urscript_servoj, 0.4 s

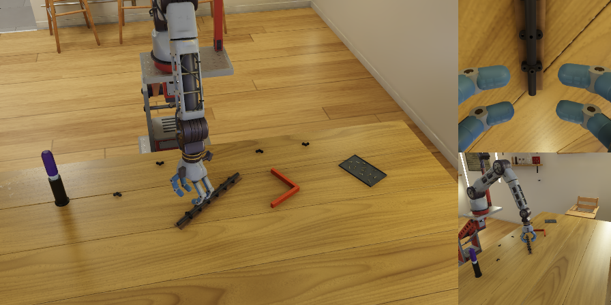R joints 1 55 102 -15 16 -26, 793 -28 84, 13 -7 -99, 77 63 5, 38, tips 18 -27 131, 18 27 131, -18 27 131, -18 -27 130. Torso joints 531. Base. Camera 1806 -132 1125, -75 17 -64, 21 98 1
servoj([0.0155, 0.9548, 1.7868, -0.2622, 0.2838, -0.4559])
rq_move(178)
set_thumb([0.018, -0.027, 0.131])
set_index([0.018, 0.027, 0.131])
set_middle([-0.018, 0.027, 0.131])
set_ring([-0.018, -0.027, 0.130])
set_torso([0.531])
set_base([0.000, 0.000, 0.0000])

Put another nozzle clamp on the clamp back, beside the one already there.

servoj([0.0146, 0.9553, 1.7865, -0.2642, 0.2844, -0.4532])
set_base([0.000, -0.040, -0.0001])
